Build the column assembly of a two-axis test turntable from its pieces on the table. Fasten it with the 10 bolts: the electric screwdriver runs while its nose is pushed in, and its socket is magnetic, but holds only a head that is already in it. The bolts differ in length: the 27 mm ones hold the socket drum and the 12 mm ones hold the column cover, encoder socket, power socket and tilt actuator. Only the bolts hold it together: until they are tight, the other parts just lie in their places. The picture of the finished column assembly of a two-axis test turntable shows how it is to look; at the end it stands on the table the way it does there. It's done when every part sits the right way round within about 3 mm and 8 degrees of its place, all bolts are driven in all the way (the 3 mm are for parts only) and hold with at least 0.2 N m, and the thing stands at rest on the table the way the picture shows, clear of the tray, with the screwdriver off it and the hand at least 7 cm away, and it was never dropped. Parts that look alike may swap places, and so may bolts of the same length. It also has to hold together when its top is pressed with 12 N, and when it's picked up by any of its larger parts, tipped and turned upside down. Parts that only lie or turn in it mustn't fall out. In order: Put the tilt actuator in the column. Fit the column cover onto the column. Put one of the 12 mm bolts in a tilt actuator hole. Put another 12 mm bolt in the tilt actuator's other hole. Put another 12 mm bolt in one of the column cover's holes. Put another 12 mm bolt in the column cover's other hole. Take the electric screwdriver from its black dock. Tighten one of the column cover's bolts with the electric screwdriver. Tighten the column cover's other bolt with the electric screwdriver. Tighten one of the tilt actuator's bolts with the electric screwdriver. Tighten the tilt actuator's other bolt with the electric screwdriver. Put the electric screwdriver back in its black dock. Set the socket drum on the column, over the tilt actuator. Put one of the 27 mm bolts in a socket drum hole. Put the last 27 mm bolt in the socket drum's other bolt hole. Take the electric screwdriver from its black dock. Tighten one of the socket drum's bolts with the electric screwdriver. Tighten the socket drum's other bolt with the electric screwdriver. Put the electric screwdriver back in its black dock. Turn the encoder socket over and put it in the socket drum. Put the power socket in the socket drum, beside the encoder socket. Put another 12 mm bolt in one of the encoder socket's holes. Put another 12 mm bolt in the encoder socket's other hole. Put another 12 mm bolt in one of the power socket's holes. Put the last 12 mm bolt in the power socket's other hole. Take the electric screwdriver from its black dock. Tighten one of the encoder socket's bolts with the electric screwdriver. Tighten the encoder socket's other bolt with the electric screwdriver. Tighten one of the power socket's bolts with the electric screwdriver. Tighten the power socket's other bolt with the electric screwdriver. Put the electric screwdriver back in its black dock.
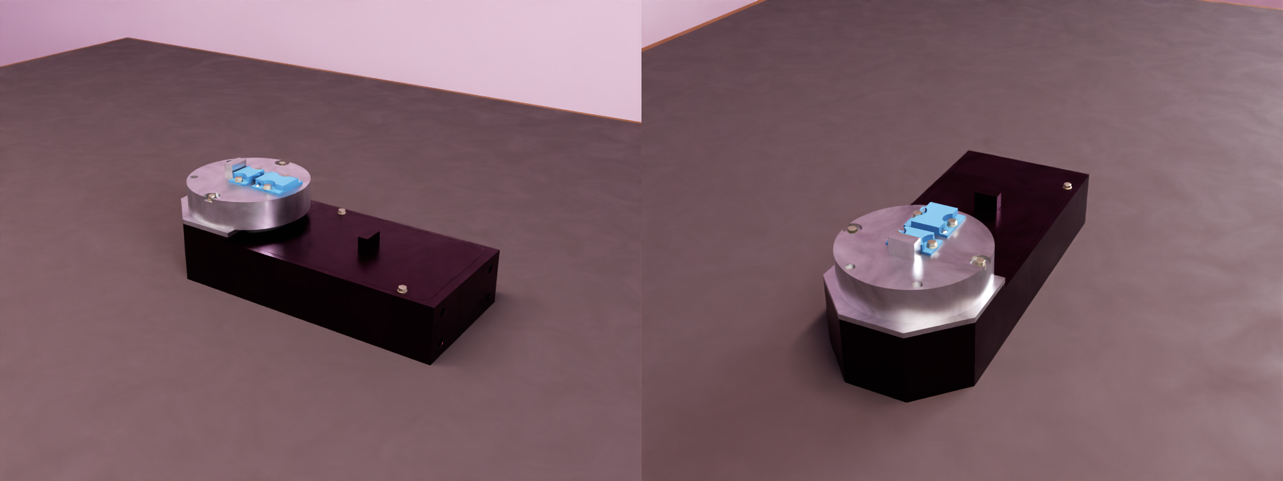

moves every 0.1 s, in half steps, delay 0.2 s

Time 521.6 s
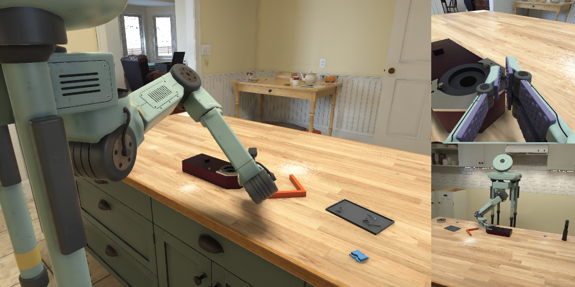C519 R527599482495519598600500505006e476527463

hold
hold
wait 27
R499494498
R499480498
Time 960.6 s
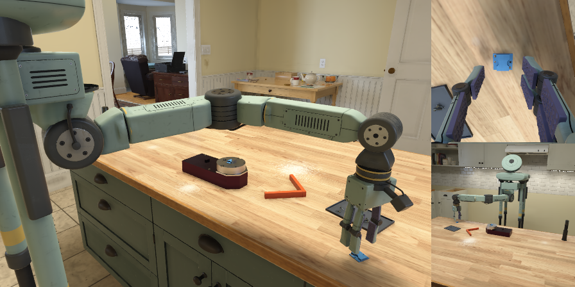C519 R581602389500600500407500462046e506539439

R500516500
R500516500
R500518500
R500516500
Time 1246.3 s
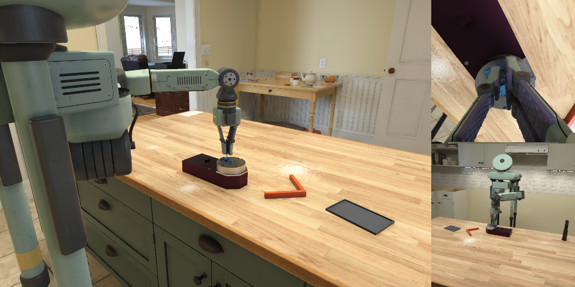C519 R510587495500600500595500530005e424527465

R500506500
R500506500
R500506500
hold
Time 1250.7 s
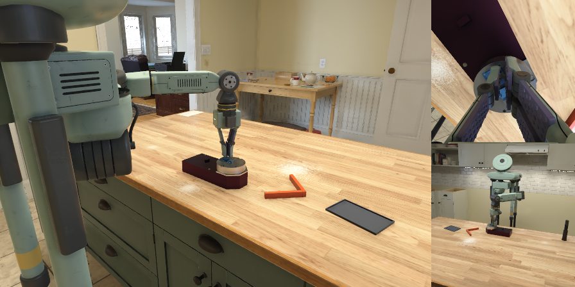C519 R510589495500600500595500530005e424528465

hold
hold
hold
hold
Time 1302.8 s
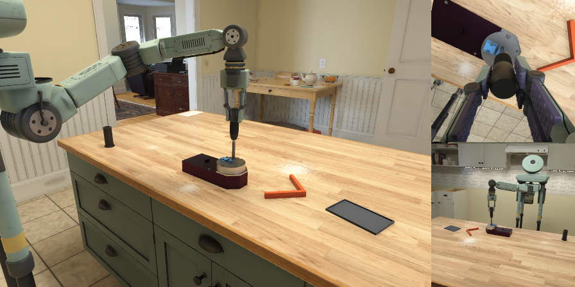C519 R516555488500600500596500472029e429510506

hold
hold
hold
hold
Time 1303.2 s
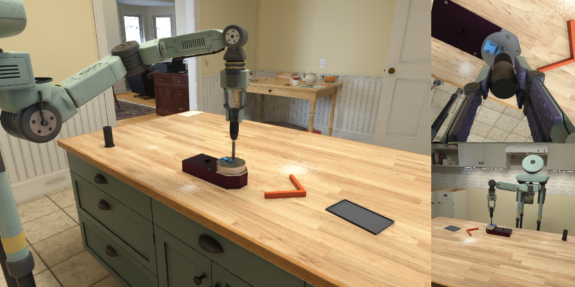C519 R516555488500600500596500472029e429510506

hold
hold
hold
hold
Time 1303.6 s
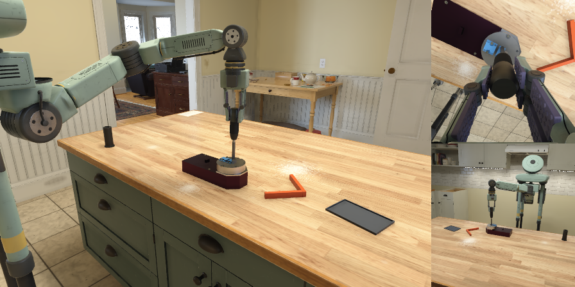C519 R516555488500600500596500472029e429510506

hold
hold
hold
hold
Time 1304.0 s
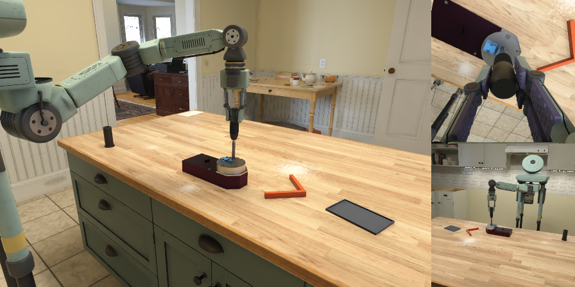C519 R516555488500600500596500472029e429510506

hold
hold
hold
hold
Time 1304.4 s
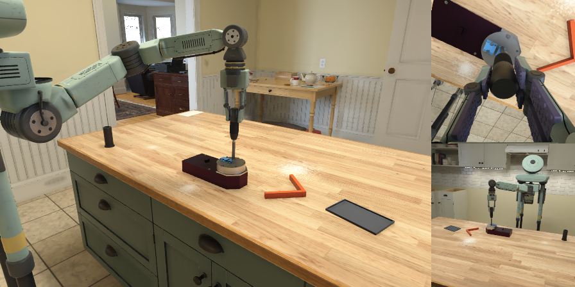C519 R516555488500600500596500472029e429510506

hold
hold
hold
hold
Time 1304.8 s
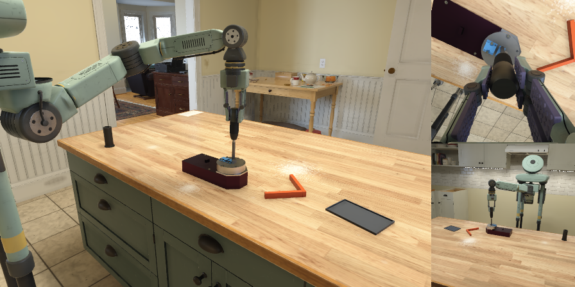C519 R516555488500600500596500472029e429510506

hold
hold
hold
hold
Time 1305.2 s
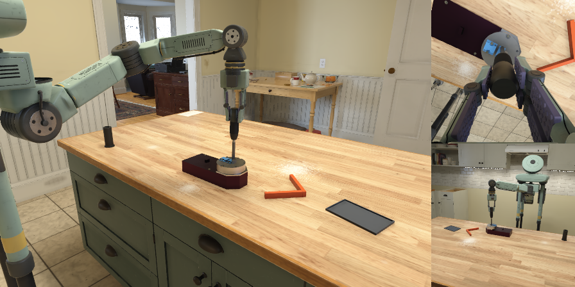C519 R516555488500600500596500472029e429510506

hold
hold
hold
hold
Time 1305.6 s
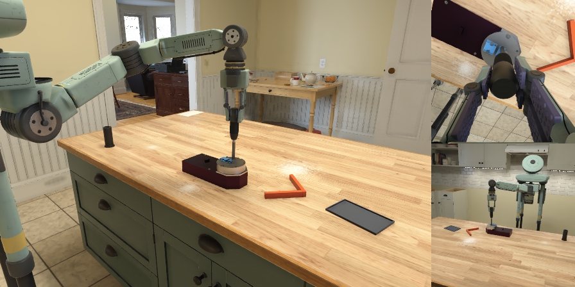C519 R516555488500600500596500472029e429510506

hold
hold
hold
hold
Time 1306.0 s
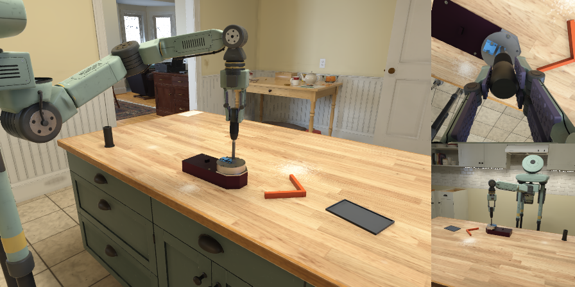C519 R516555488500600500596500472029e429510506

hold
hold
hold
hold
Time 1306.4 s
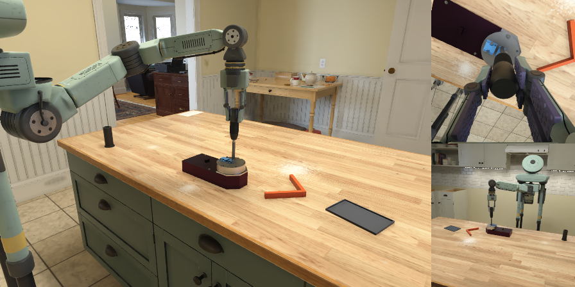C519 R516555488500600500596500472029e429510506

hold
hold
hold
hold
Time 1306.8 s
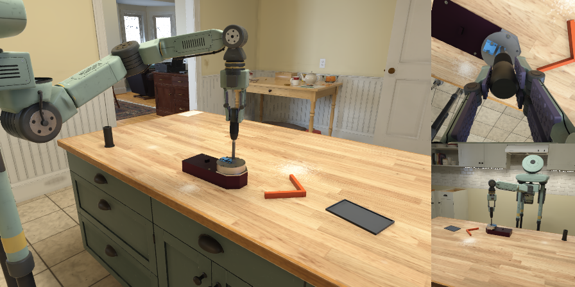C519 R516555488500600500596500472029e429510506

hold
hold
hold
R500504500
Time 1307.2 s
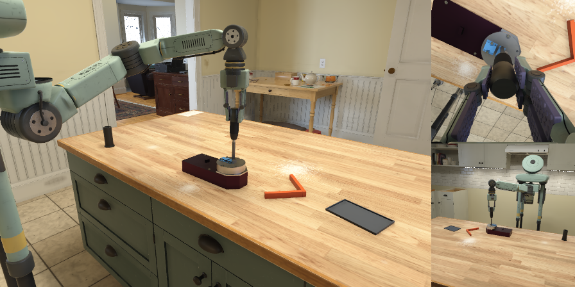C519 R516555488500600500596500472029e429510506

R500498500
R500490500
R500486500
R491480507
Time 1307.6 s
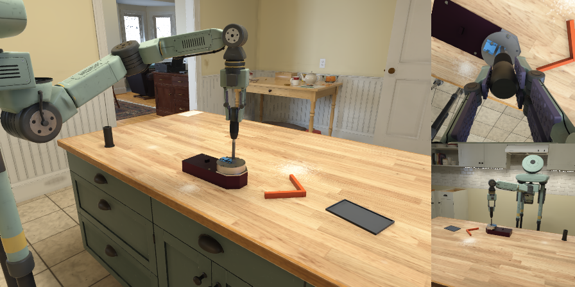C519 R516555488500600500596500472029e429510506

R475480517
R472488522
R479496522
R488500514
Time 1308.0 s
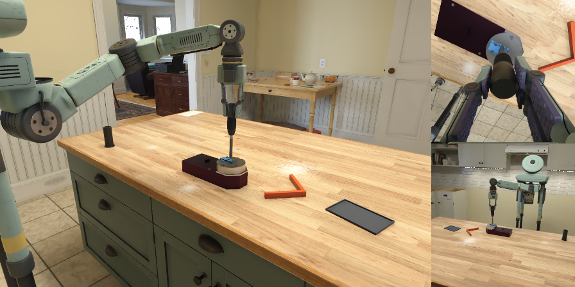C519 R513552490500600500596500472029e427508507

R493502508
R495504504
R498506501
R501506502
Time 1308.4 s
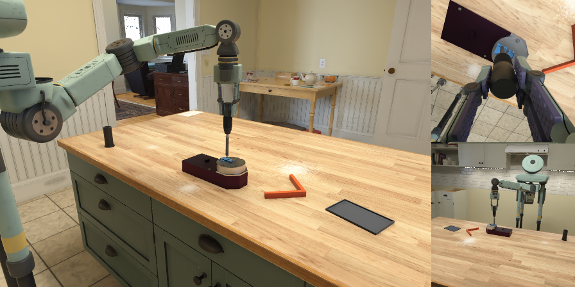C519 R510552493500600500596500472029e423508509

R501506502
R500504500
R499508498
R499510498
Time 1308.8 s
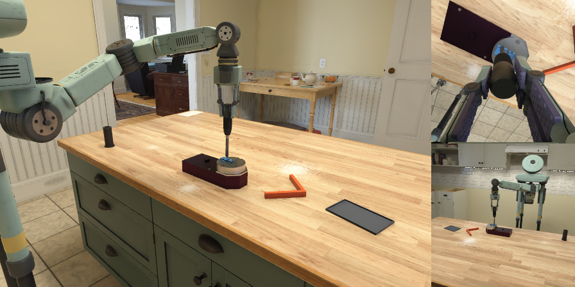C519 R511553493500600500596500472029e423508510

R500512500
R500512500
R502514499
hold
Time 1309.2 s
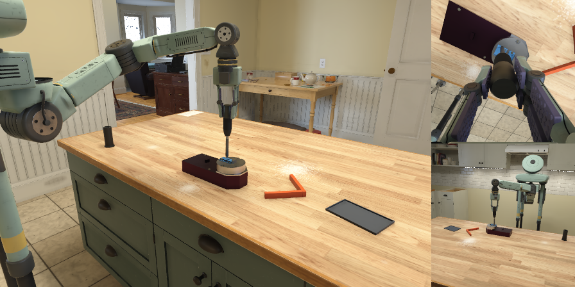C519 R511554493501600501596500472029e423509510

hold
hold
hold
hold
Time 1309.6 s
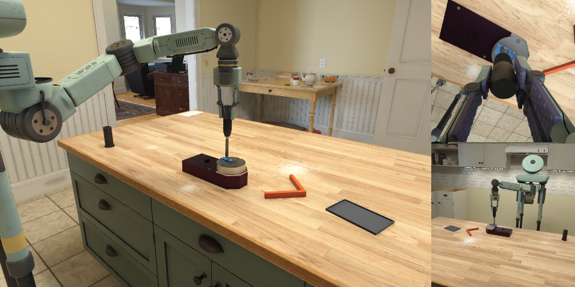C519 R510554493500600500596500472029e423509510

hold
R498512501
hold
hold
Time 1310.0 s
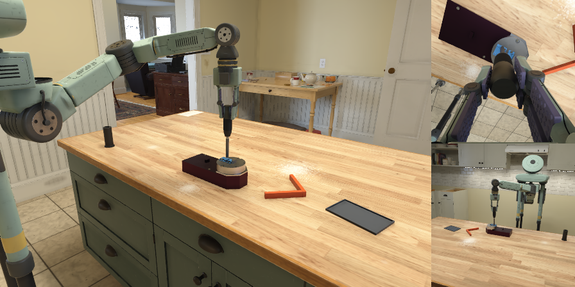C519 R511554493500600500596500472029e423509510

hold
hold
hold
hold
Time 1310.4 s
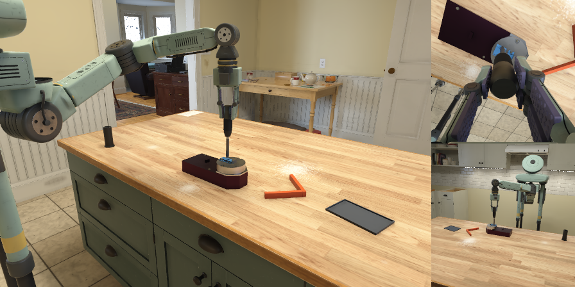C519 R510554493500600500596500473029e423509510

hold
R499512498
hold
hold
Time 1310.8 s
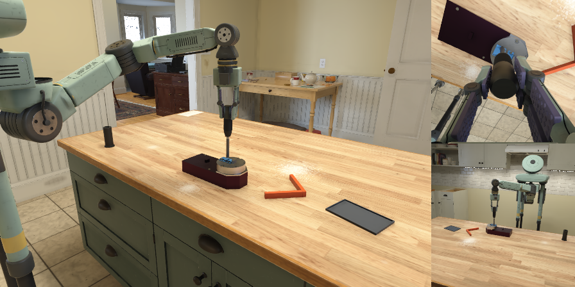C519 R511554493501600500596499472029e423509510

R502512499
hold
hold
R501510502
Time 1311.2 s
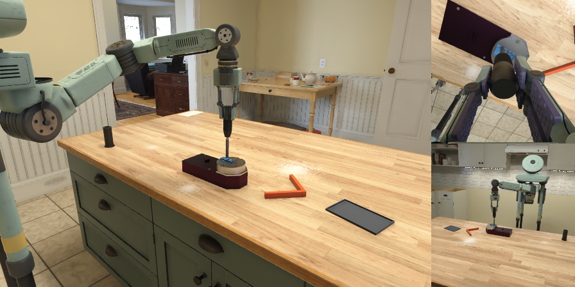C519 R511555493500600501596500473029e423509510

hold
hold
R500510500
hold
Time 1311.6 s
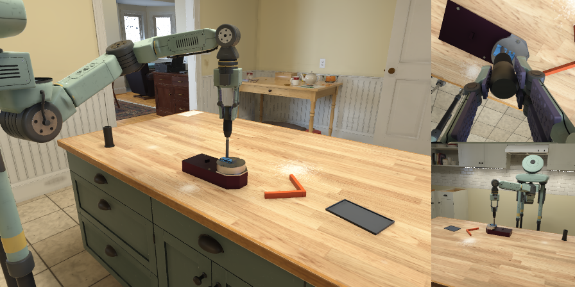C519 R511555493500600500596500472029e423509510

R500510500
hold
R501512502
hold
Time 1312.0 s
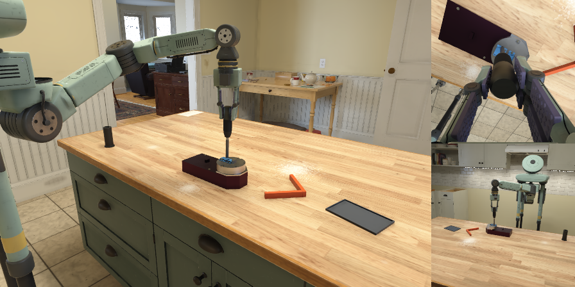C519 R511555493500600501596500473029e423509510

hold
hold
hold
hold
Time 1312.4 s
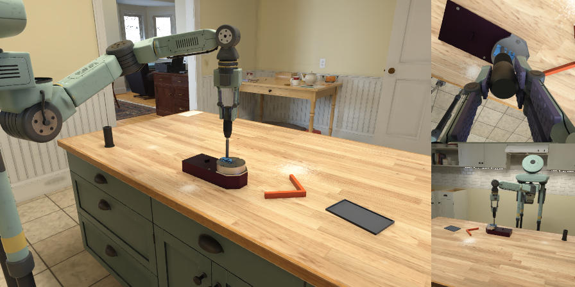C519 R511555493500600500596500472029e423509510

hold
hold
R500510500
hold
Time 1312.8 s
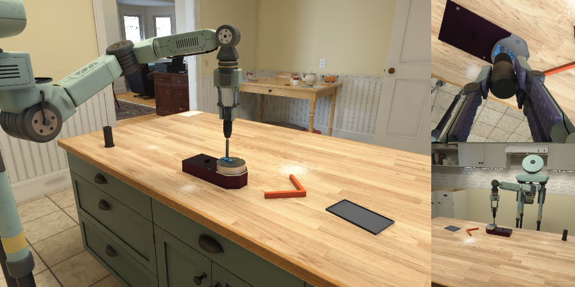C519 R511555493500600500596500472029e423509510

hold
R501510502
hold
hold
